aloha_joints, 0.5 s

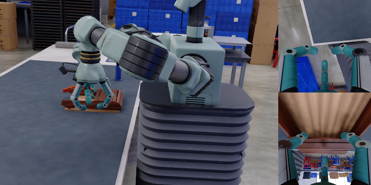R joints 99 51 -121 76 -106 111 -79, 450 -420 73, -41 -1 -91, -42 -88 20, 100, tips 0 -58 147, 50 29 147, -50 29 147. L joints 130 60 -112 124 -102 111 -44, 370 290 269, -1 0 -100, 36 -93 -1, 40, tips 0 28 133, 24 -14 133, -24 -14 133. Torso joints 301. Base. Camera 208 1216 652, 1 -94 -33, -100 -3 5
[2.272, 1.040, -1.947, 2.165, -1.788, 1.933, -0.771, 0.28, 0.000, 0.028, 0.133, 0.024, -0.014, 0.133, -0.024, -0.014, 0.133, 1.721, 0.885, -2.110, 1.319, -1.853, 1.944, -1.372, 0.70, 0.000, -0.058, 0.147, 0.050, 0.029, 0.147, -0.050, 0.029, 0.147, 0.301, 0.000, 0.000, 0.000]

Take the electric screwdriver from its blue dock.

[2.272, 1.040, -1.947, 2.165, -1.788, 1.933, -0.770, 0.28, 0.000, 0.028, 0.133, 0.024, -0.014, 0.133, -0.024, -0.014, 0.133, 1.801, 0.904, -2.118, 1.363, -1.870, 1.988, -1.372, 0.62, 0.000, -0.049, 0.147, 0.043, 0.025, 0.147, -0.043, 0.025, 0.147, 0.301, 0.000, 0.000, 0.000]
